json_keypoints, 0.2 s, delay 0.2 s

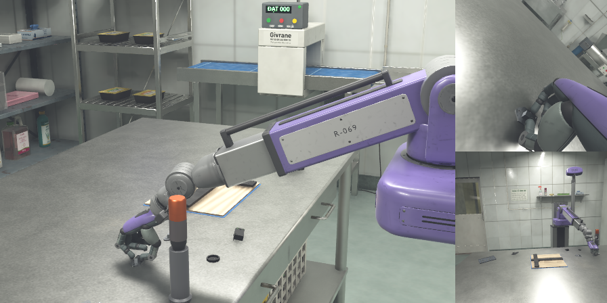R 687 101 2, 0 0 -100, 100 7 0, 0, tips 18 34 104, 18 62 105, 6 36 86, -8 31 78, -18 32 70. Base. Camera -19 1236 652, 37 -88 -28, -92 -39 -1
{"arm": {"points": [686.7, 101.8, 122.4, 676.8, 100.5, 2.4, 696.8, 102.0, 2.4], "thumb": [17.5, 34.0, 104.0], "index": [18.5, 62.1, 104.5], "middle": [5.8, 35.8, 86.5], "ring": [-8.4, 31.1, 78.5], "little": [-17.8, 32.2, 70.4]}, "base": [0.0, 0.0, 0.000]}

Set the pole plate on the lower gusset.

{"arm": {"points": [686.2, 101.5, 119.5, 676.3, 100.3, -0.5, 696.3, 101.8, -0.5], "thumb": [17.5, 38.5, 104.0], "index": [19.0, 57.4, 103.4], "middle": [5.7, 35.9, 86.5], "ring": [-8.5, 31.3, 77.8], "little": [-17.4, 32.4, 70.9]}}
